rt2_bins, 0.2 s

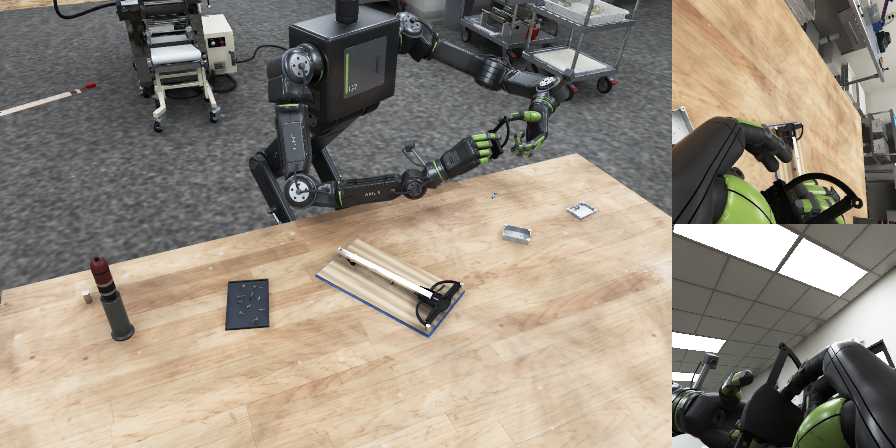R 499 66 231, 31 95 0, 48 -16 86, 25, tips 15 19 124, 15 72 125, 7 45 63, -10 43 56, -22 42 51. L 530 96 259, -34 -94 0, -81 29 50, 65, tips 15 -7 125, 24 -87 126, 6 -86 125, -10 -41 65, -22 -40 59. Base. Camera 1116 -1031 907, -58 53 -62, 67 74 1

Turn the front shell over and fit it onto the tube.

0 128 128 128 128 128 128 231 128 128 128 128 128 128 128 128 128 128 128 128 128 128 128 133 141 128 128 128 128 83 128 128 128 128 128 128 128 128 128 128 129 129 128 129 129 128 128 128
